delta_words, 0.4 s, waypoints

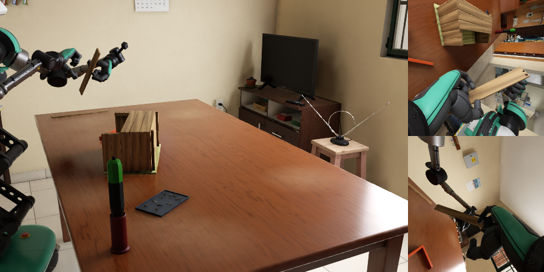R -506 253 1674, 44 64 63, -18 -63 76, 26, tips 17 19 106, 17 76 107, 6 43 74, -10 41 66, -21 39 60. L -493 270 1796, -68 -17 -72, -38 -75 53, 16, tips 16 -26 107, 17 -68 107, 6 -45 63, -10 -43 56, -22 -42 51. Base. Camera 582, 0 30 95, 100 0 0

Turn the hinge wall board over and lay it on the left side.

R right 17 down 27 away 14 tipaway 7 cw 5 open 1t500500500m500500499r500500500l500500499 L right 33 down 2 near 67 tipnear 9 ccw 3 tipleft 16 close 15t501491497i501508497m500500501r500500499l500500500 B500500500
